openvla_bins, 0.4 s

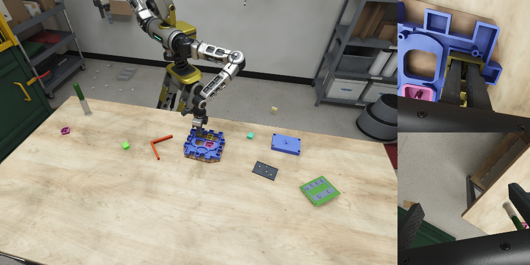R -560 -692 1421, 1 70 71, 62 56 -56, 110. L 4 -5 1320, 0 71 70, 30 -67 68, 9. Base. Camera 983, 0 -71 -71

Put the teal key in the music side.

128 128 128 128 128 128 255 128 133 132 128 128 128 0 128 128 128
